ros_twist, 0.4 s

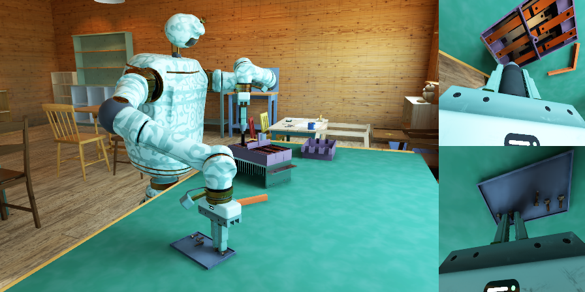R 495 -487 19, 0 0 -100, -90 43 0, 12. L 342 94 235, -1 0 -100, 35 -94 0, 37. Base. Camera 800 -1144 445, -41 88 -23, 91 41 -1

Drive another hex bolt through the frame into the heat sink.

right_twist: {linear: {x: 0.000, y: 0.000, z: -0.007}, angular: {x: 0.00, y: 0.00, z: 0.00}}
right_gripper: {position: 0.012}
left_twist: {linear: {x: -0.001, y: 0.002, z: -0.007}, angular: {x: 0.00, y: 0.00, z: 0.00}}
left_gripper: {position: 0.027}
cmd_vel: {linear: {x: 0.000, y: 0.000}, angular: {z: 0.000}}
